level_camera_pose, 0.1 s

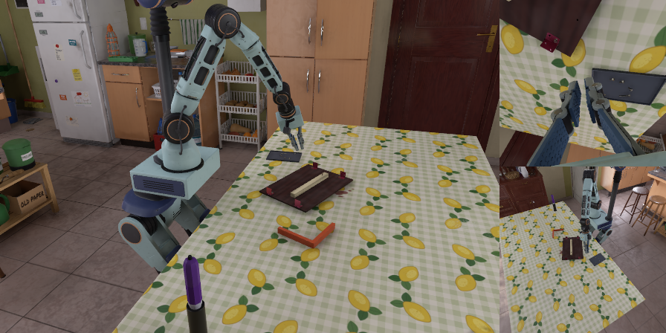R 188 627 1498, 29 89 36, -95 30 3, 10. Base. Camera 726, -1 43 90, 100 3 0
R547657625529589536405530503010 B500500500

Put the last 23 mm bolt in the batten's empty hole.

R543656629536585538413545481010
